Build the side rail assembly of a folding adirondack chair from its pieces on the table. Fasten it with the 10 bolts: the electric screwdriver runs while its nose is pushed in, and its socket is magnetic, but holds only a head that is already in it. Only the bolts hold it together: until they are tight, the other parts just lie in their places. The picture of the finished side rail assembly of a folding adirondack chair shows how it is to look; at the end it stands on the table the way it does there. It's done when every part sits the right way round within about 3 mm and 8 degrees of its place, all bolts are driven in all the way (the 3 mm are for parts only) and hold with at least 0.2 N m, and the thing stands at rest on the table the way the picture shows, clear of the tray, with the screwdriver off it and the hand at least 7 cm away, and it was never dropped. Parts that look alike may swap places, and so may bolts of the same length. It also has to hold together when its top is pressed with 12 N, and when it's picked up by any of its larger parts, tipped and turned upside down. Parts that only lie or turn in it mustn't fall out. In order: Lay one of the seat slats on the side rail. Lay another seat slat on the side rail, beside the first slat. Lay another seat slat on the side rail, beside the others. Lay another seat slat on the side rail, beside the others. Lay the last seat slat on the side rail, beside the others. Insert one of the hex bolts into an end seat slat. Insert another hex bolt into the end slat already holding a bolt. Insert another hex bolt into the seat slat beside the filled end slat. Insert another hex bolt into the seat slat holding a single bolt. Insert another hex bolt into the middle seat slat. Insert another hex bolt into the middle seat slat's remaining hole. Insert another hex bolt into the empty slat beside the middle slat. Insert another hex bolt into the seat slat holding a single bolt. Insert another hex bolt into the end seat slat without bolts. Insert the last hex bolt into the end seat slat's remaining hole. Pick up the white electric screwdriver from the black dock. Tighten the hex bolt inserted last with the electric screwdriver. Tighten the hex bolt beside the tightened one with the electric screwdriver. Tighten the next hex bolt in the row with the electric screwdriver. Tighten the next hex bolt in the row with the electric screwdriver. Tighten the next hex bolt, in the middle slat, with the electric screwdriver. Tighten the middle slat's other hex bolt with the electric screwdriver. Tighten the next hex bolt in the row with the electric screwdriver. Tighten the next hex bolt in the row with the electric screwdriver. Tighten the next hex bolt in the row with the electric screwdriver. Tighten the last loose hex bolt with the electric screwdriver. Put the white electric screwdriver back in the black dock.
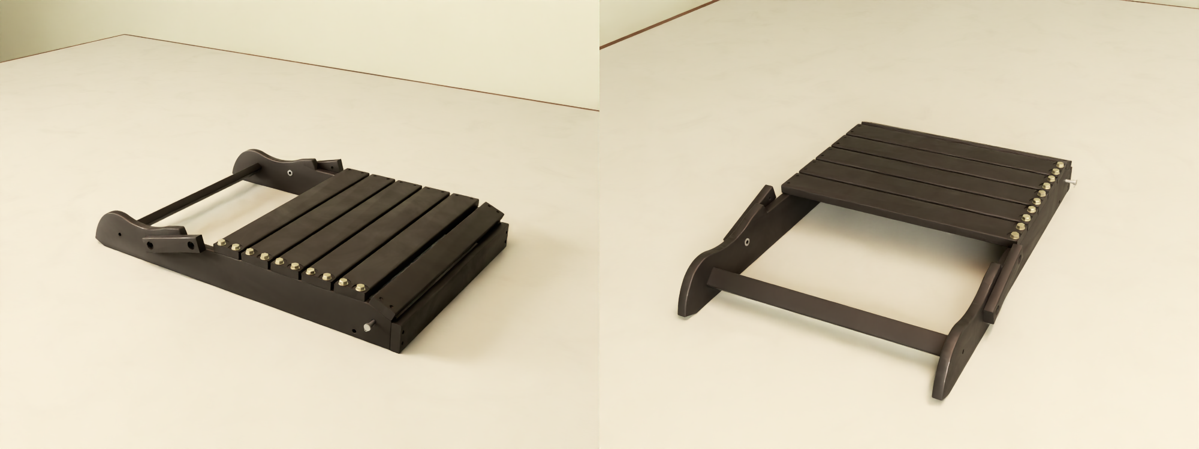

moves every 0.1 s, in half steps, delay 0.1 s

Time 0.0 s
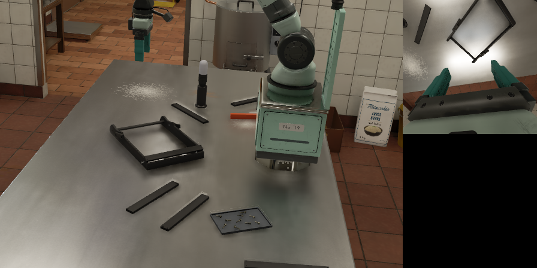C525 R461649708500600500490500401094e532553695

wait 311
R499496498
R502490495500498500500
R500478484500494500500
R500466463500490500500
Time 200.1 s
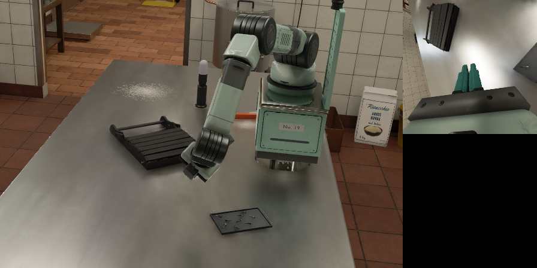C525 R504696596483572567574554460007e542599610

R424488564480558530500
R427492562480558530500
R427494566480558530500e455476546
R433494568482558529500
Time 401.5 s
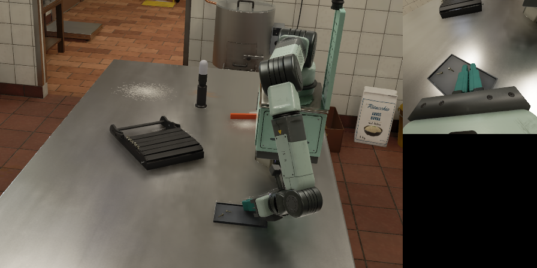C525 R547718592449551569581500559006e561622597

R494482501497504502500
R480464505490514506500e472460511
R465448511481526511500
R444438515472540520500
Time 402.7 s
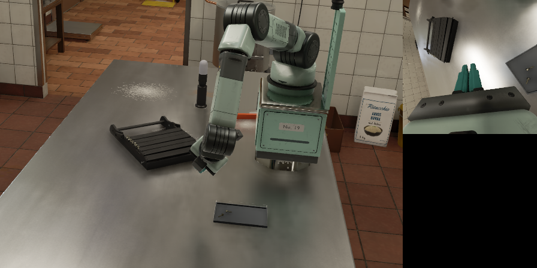C525 R509695607487573567565557450006e535591618

R424486545475578542500
R429488554477580541500
R434488558478578542500
R435494564480578541500
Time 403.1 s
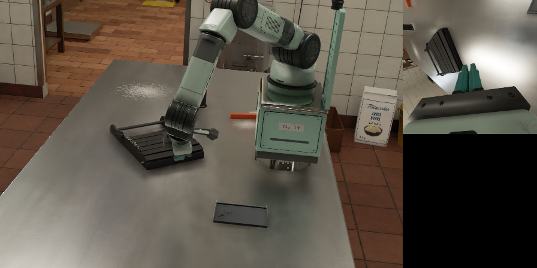C525 R495693616499581559515558420006e529587626

R431498569481578540500
R431502573483580539500
R439506571485580538500
R445512573485580538500
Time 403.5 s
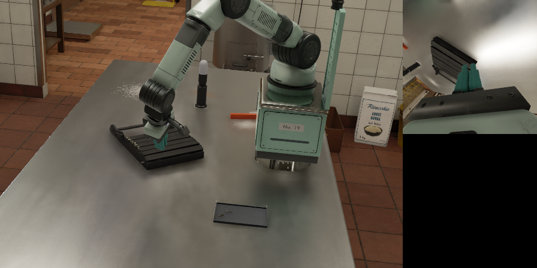C525 R482693631504588547452543423006e524582635

R446516574487580537500
R447522576488580536500
R450532579488580536500
R458540572491570533500
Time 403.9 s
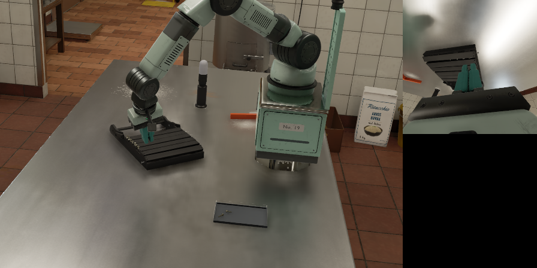C525 R471697647504593536409519463006e520581642

R469542559492556527500
R481538539495538519500
R491528521497520511500
R496514509500508504500
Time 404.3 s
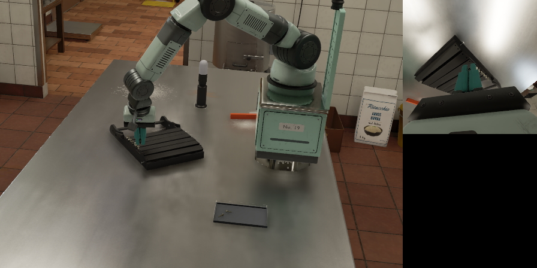C525 R465706658500595531400500499006e515585645

hold
hold
hold
hold
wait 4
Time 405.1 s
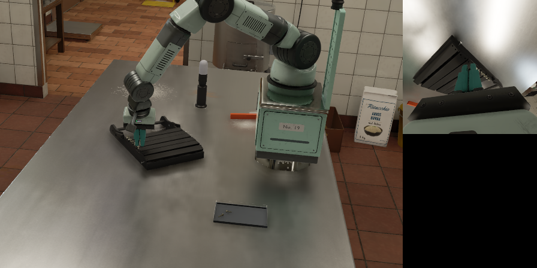C525 R465706658500595531400500500006e514586644

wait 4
R501504497
R502508495
R502514492
R501516490
R502514492
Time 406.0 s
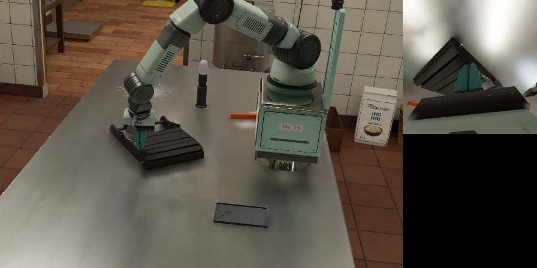C525 R465708657500595531400500500006e514588643

R501508497
R500504500
hold
R499502498
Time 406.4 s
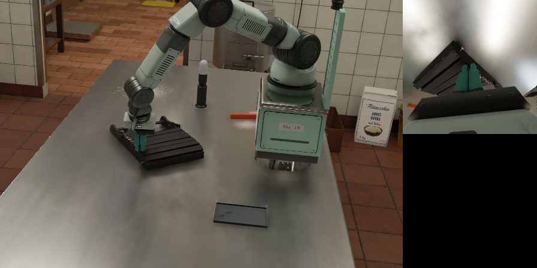C525 R465710656500595531400500500006e514589643

hold
R500500500
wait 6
R502500499
hold
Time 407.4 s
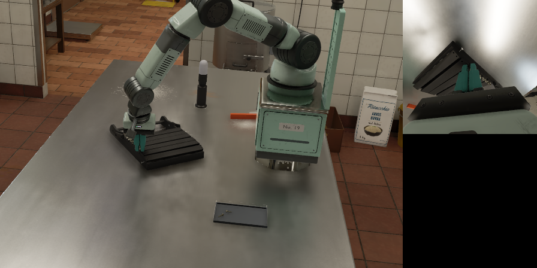C525 R465710656500595531400500500006e514589643

hold
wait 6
R500502500
R500504500
R500506500
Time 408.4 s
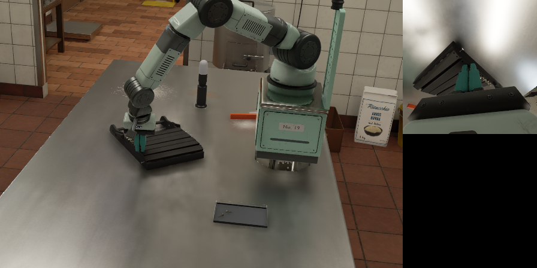C525 R466710656500595531400500500006e514589643

hold
hold
hold
hold
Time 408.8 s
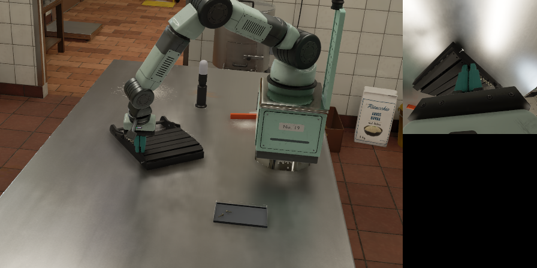C525 R465711656500595531400500500006e514590643

hold
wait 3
R497500499
hold
hold
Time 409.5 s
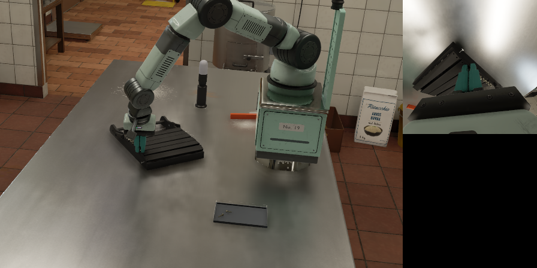C525 R465711656500595531400500500006e514590643

hold
hold
R499500498500500500505
hold
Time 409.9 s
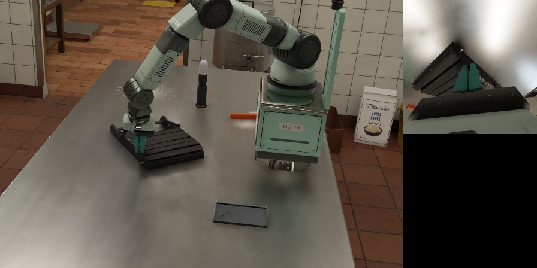C525 R465711656500595531400500500006e513590643

hold
hold
hold
hold
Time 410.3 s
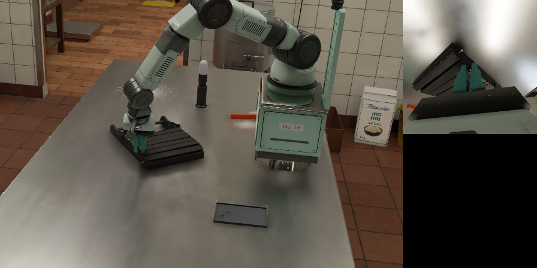C525 R465711656500595531400500500011e513590643

hold
hold
hold
hold
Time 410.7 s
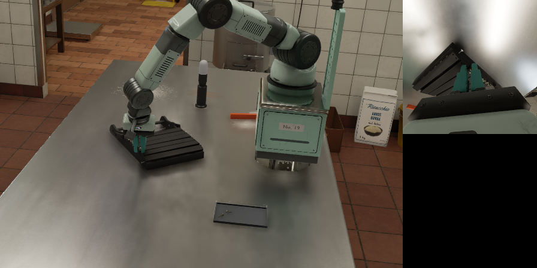C525 R465711656500595531400500500011e513590643

hold
hold
hold
hold
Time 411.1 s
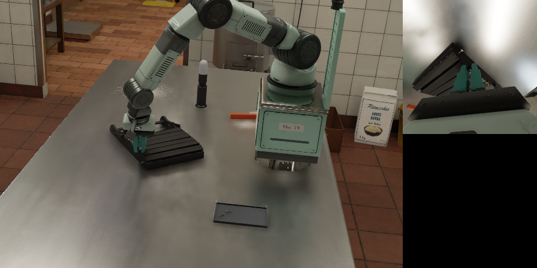C525 R465711656500595531400500500011e513590643

hold
hold
hold
hold
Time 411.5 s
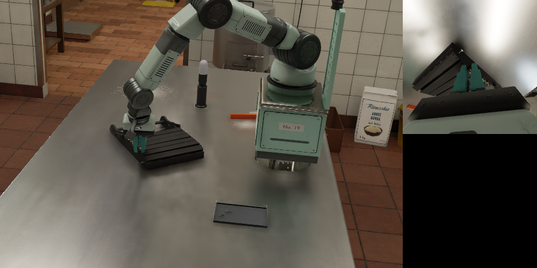C525 R465711656500595531400500500011e513590643

hold
hold
hold
hold
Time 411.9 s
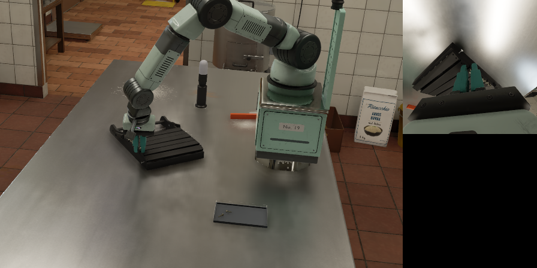C525 R465711656500595531400500500011e513590643

hold
hold
hold
hold
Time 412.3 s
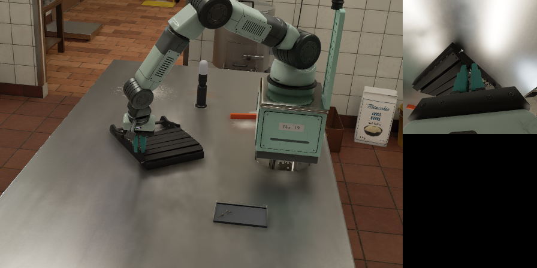C525 R465711656500595531400500500011e513590643

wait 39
R500498500
R502494499
R502482499e501484511
R502468496499498498500
R507454484498494492500
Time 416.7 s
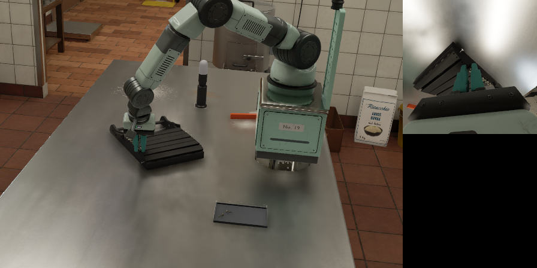C525 R465709656500595531400500500011e514587644

R515446469497490483509
R522444446495484475500
R531448429490478466500
R542462416486472460500
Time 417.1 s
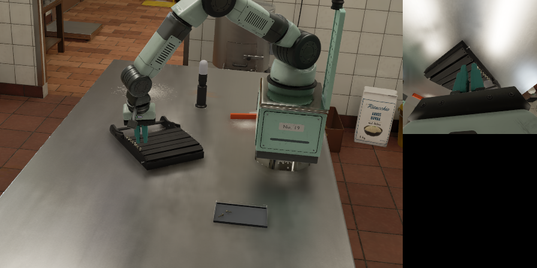C525 R468699649507595529401510492011e516582646

R548476415484470456500
R555486411479466455500
R557490415474466455500
R565498415470464455500
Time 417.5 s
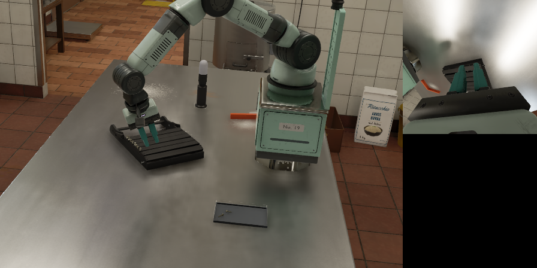C525 R477693632530593522412536469020e514584647

R573508417466464457500
R577516422463466459500
R580518422458466459500
R579520428456468463500
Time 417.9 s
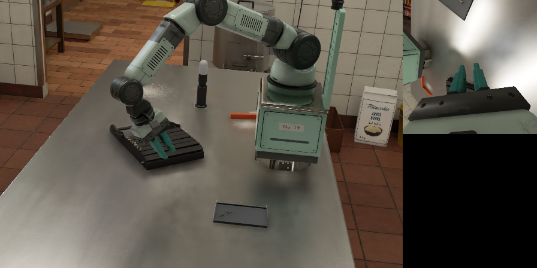C525 R494694612556582511441548435020e508595647

R581522431453468465500
R581528440450470469500
R583534444449472471500
R580544450450474473500
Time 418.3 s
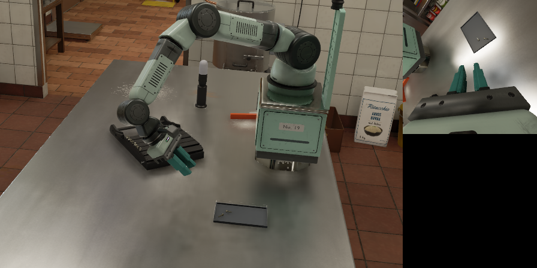C525 R508698600571570501467535412020e505604647

R575552458454478476500
R565556468463482480500
R551552476473488485500
R537544484483492491500
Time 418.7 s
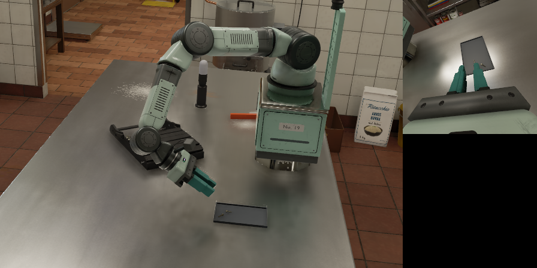C525 R524708591583556493486508401020e502619647

R520530491491496496500
R508514498
R503506501
hold
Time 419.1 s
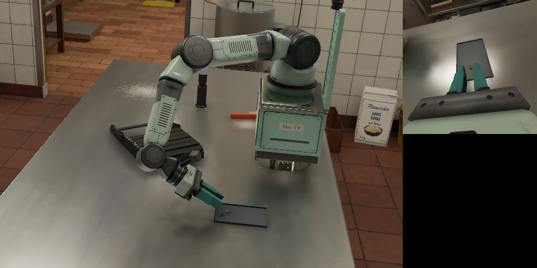C525 R529715589585551492491500400020e502627645

R500500500
hold
R500500500
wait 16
R502502499499500498495
R506504499499498498500e498508504
R513506499500496500500
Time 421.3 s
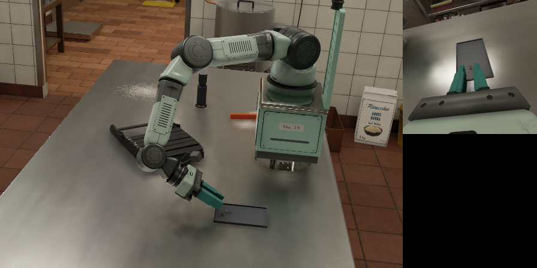C525 R529715588586551492491500400020e502628646

R522510499500494500496
R524514498500494500500
R520514498
R513510499
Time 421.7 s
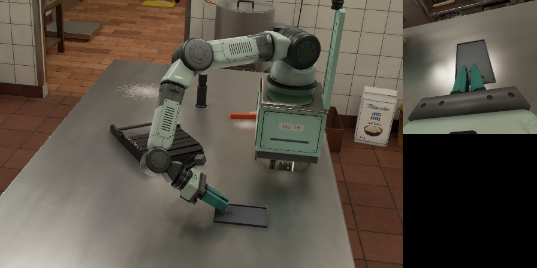C525 R533717588586551495494500400011e503629644

R509506500
R504504500
hold
R500502500
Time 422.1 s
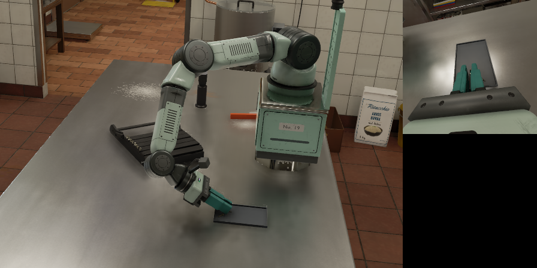C525 R535719588586551495494500400011e503630644

R500502500
R500502500
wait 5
R500502500500500500497
R500502500500500500497
